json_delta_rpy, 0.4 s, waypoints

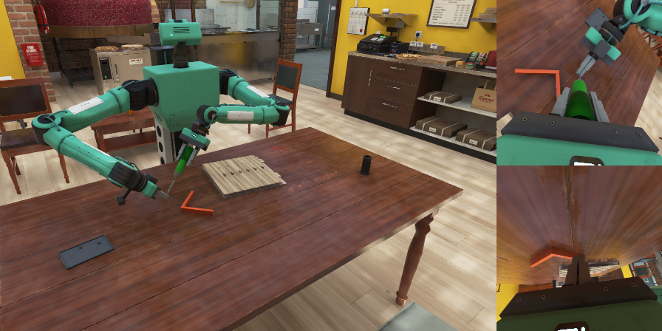R 506 -315 58, -12 69 -71, -99 -16 0, 1. L 490 -212 176, 10 -61 -79, -83 -49 27, 37. Base. Camera 1598 -678 747, -73 51 -45, 57 82 1

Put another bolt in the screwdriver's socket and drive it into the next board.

{"right": {"position": {"x": 0.1, "y": 0.4, "z": 3.4}, "rotation": {"roll": -4.5, "pitch": -0.7, "yaw": 0.3}, "grip": 0.00}, "left": {"position": {"x": -0.4, "y": -1.8, "z": -1.5}, "rotation": {"roll": 13.2, "pitch": -24.0, "yaw": -39.1}, "grip": 0.00}, "base": {"forward": 0.1, "left": -0.2, "turn_left": 0.0}}
